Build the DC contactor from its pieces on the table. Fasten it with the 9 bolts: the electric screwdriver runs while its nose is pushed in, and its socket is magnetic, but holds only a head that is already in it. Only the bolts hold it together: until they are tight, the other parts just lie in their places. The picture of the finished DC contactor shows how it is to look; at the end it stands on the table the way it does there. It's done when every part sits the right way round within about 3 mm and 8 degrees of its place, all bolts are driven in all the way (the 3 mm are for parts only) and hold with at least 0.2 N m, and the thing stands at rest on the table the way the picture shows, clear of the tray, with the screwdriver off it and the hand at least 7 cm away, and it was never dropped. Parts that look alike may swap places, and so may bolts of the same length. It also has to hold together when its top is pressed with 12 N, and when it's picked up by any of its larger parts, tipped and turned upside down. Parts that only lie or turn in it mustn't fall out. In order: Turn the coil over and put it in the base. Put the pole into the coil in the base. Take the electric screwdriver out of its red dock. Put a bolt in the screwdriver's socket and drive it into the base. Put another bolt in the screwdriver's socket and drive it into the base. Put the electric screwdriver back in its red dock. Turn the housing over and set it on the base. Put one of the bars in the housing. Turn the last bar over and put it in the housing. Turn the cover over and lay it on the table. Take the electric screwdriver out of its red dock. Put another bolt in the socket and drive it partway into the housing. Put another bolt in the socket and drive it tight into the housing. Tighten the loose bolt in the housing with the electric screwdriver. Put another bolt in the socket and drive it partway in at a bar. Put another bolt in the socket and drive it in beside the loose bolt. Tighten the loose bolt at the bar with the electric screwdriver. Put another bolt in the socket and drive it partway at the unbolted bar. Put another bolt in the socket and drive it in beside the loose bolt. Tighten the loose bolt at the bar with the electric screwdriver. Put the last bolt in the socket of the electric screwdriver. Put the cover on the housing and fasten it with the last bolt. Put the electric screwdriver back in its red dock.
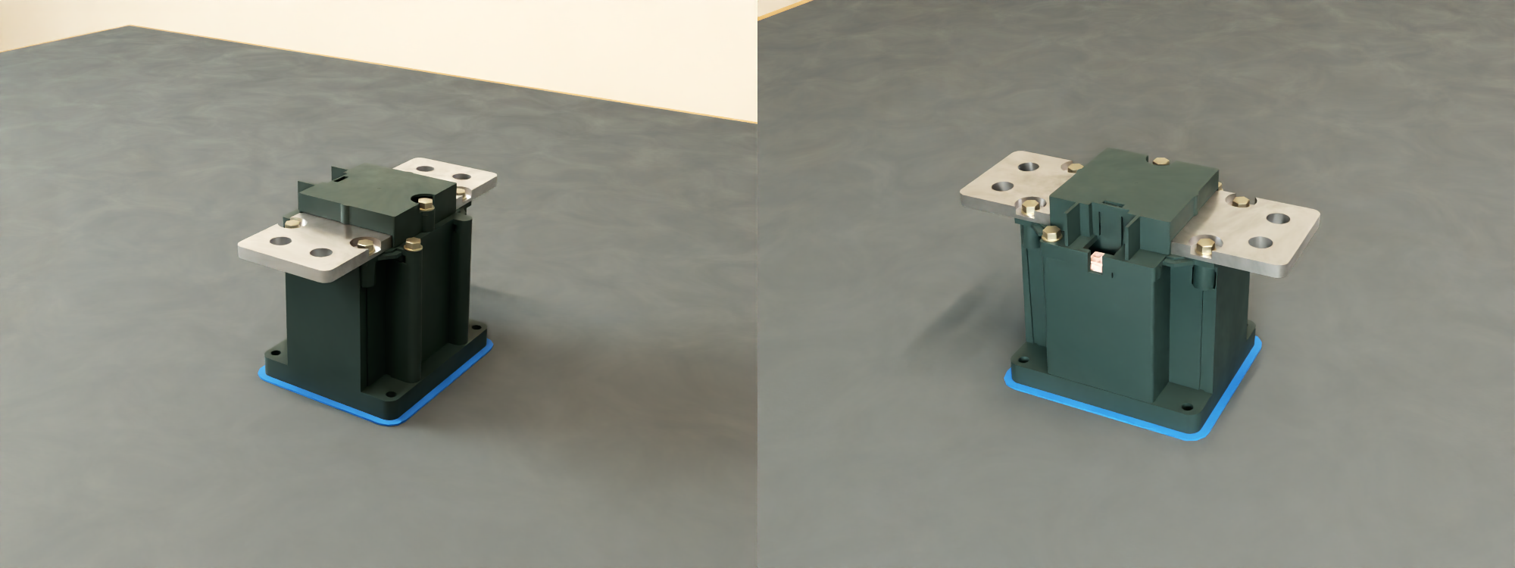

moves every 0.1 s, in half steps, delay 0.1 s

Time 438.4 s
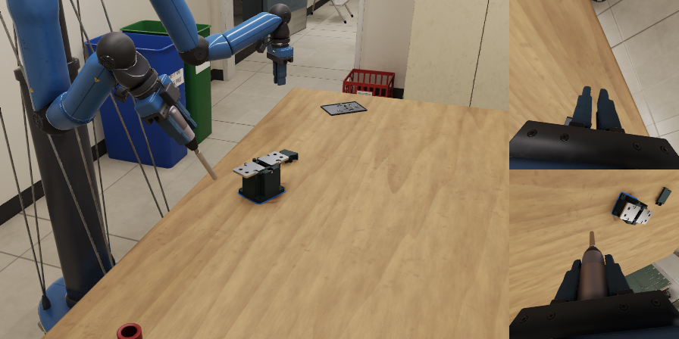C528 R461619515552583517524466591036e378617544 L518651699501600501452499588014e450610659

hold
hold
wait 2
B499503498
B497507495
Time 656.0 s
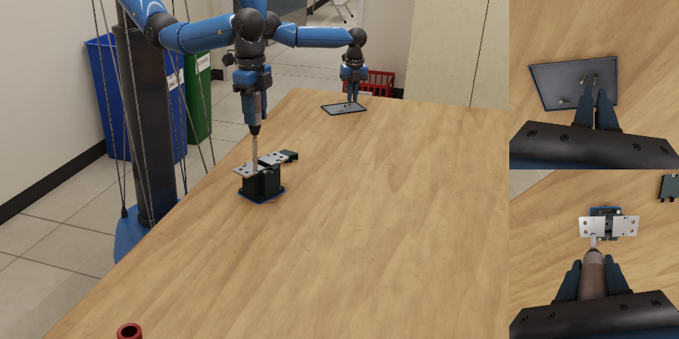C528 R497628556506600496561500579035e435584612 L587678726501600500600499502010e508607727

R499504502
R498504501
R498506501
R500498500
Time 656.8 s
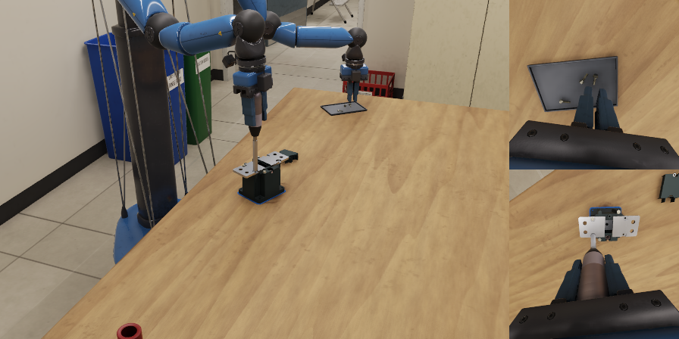C528 R497629556506600496561500579035e435584612 L587678726501600500600499502010e508607727

hold
hold
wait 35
R498502501
R498506501
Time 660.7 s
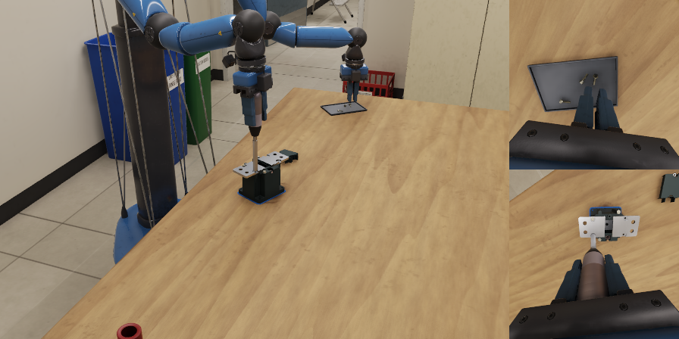C528 R497629557506600496561500579035e435585612 L587678726501600500600499502010e508607727

R498510501
R498514501
R498514501
R500514500
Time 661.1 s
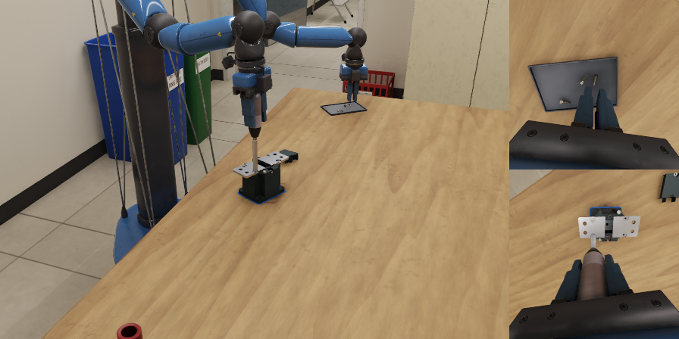C528 R497630557506600495561500579035e434585612 L587678726501600500600499502010e508607727

hold
hold
hold
hold
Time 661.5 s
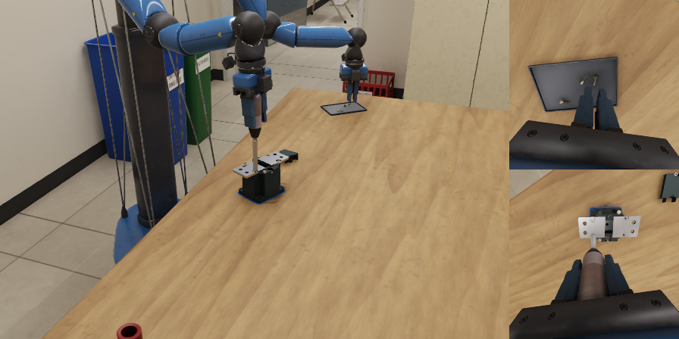C528 R497630557506600496561500579035e434585612 L587678726501600500600499502010e508607727

hold
hold
hold
hold
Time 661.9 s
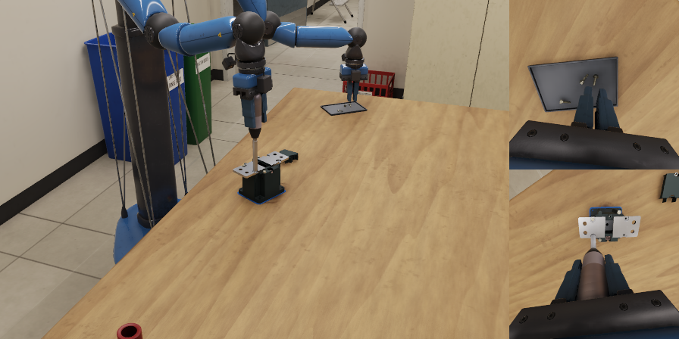C528 R497630557506600496561500579035e434585612 L587678726501600500600499502010e508607727

hold
hold
hold
hold
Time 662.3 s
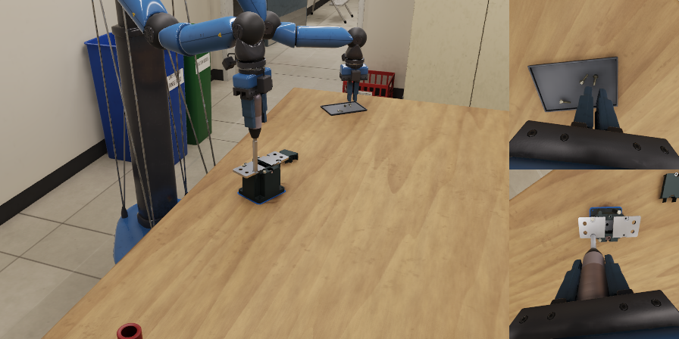C528 R497630557506600496561500579035e434585612 L587678726501600500600499502010e508607727

hold
hold
hold
hold
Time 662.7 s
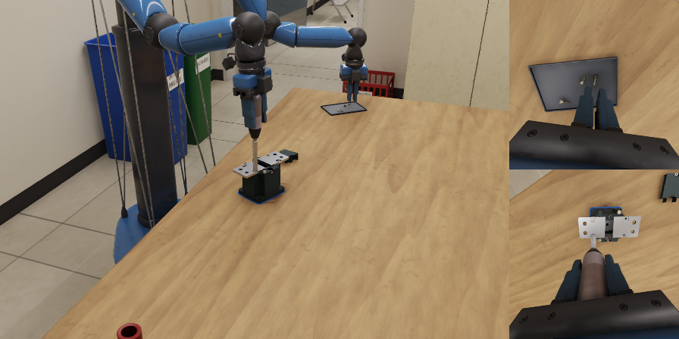C528 R497630557506600496561500579035e434585612 L587678726501600500600499502010e508607727

hold
hold
hold
hold
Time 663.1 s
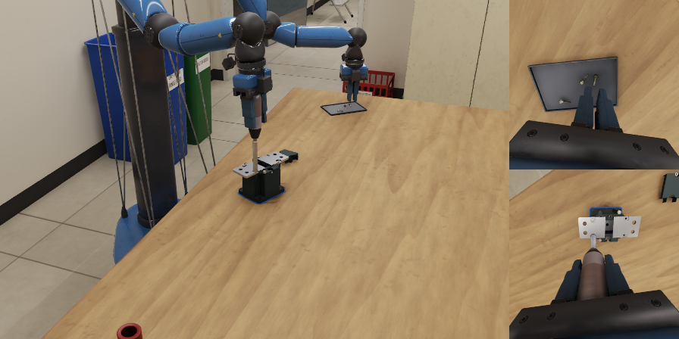C528 R497630557506600496561500579035e434585612 L587678726501600500600499502010e508607727

hold
hold
R498510501
hold
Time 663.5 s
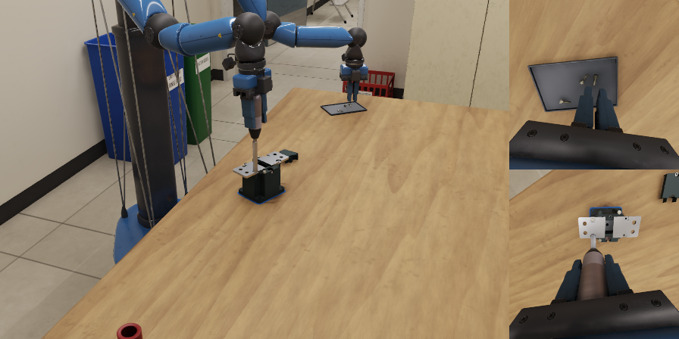C528 R497631557506600496561500579035e434585612 L587678726501600500600499502010e508607727

R498510501
hold
hold
R500508500
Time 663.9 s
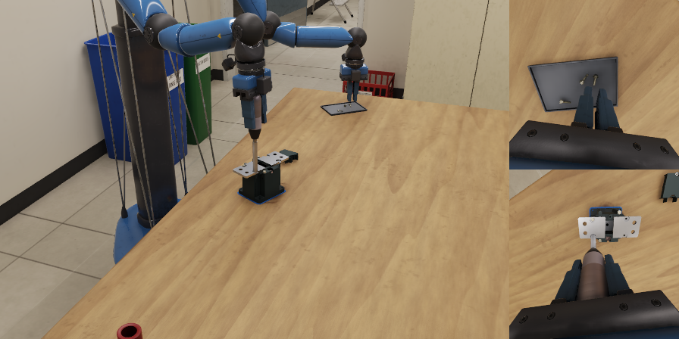C528 R497631557506600495561500579035e434585612 L587678726501600500600499502010e508607727

hold
hold
R498508501
hold
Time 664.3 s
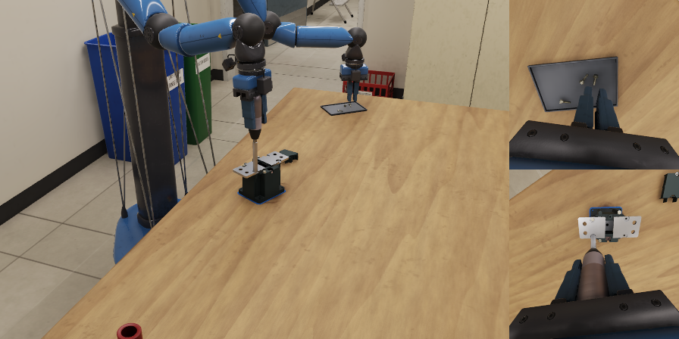C528 R497631557506600496561500579035e434585612 L587678726501600500600499502010e508607727

hold
hold
R499510498
hold
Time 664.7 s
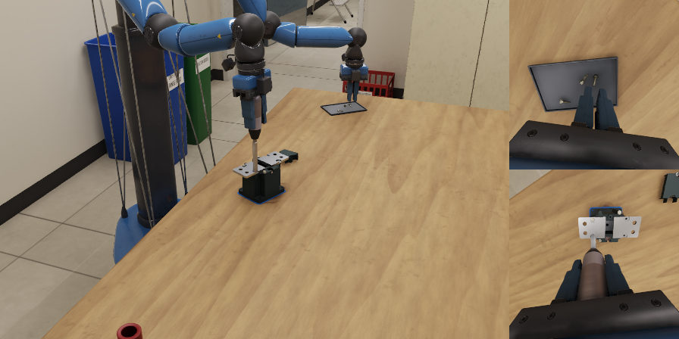C528 R497631557506600496561500579035e434585612 L587678726501600500600499502010e508607727

hold
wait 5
R500504500
R500498500
R498488501
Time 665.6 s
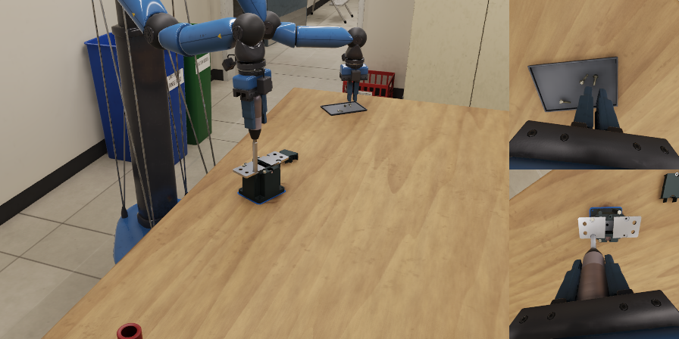C528 R497631557506600496561500579035e434585612 L587678726501600500600499502010e508607727

R495478506
R484468517
R475472529501500502500
R471488534
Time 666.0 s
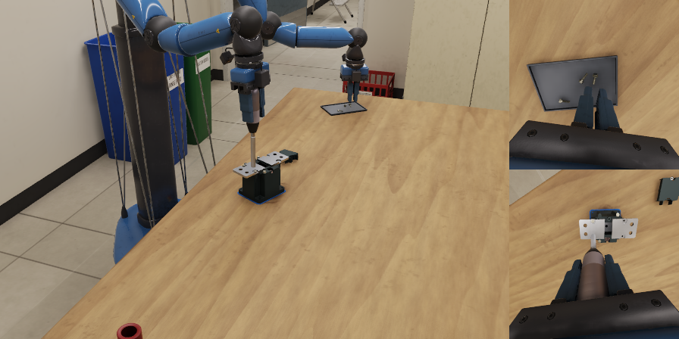C528 R494626560506600496561500579035e432588614 L587678726501600500600499502010e508607727

R474500531
R481506520501502502500
R488506510
hold
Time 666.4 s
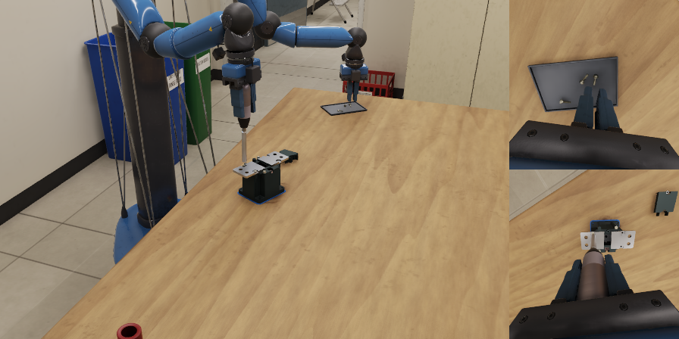C528 R490627565505600496562500579035e429593618 L587678726501600500600499502010e508607727

hold
R501496502
hold
hold
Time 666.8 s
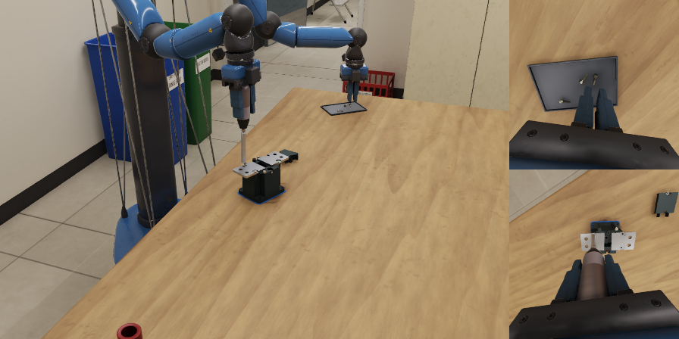C528 R490627565505600496562500579035e429593618 L587678726501600500600499502010e508607727

hold
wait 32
R500500500
R500504500
R500506500
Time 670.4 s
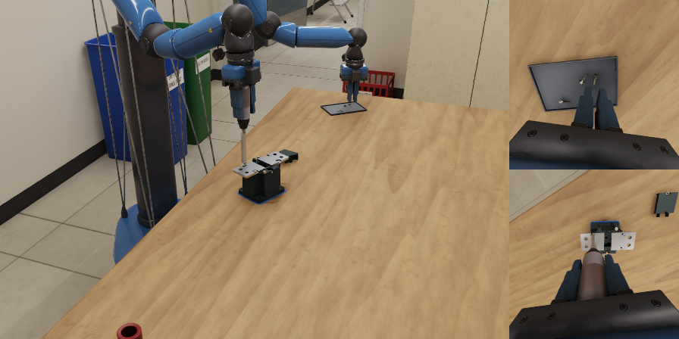C528 R490628565505600496562500579035e429593618 L587678726501600500600499502010e508607727

R500506500
R500506500
R498504501
R498504501
